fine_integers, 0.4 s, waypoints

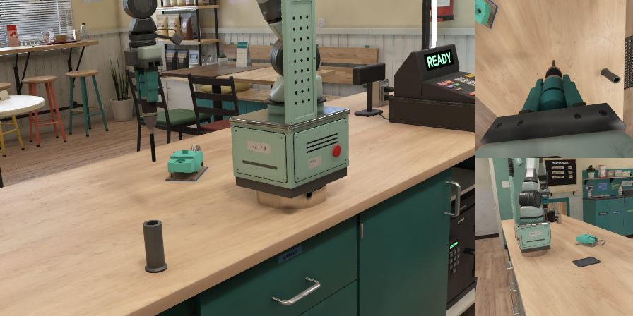R 188 316 319, 0 0 -100, -98 18 0, 37. Camera -1038 1251 552, 68 -69 -26, -72 -69 -5
18810,31566,31906,20096,-24120,26,3681

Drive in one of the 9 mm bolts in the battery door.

29240,21146,31488,16005,-26959,121,2678
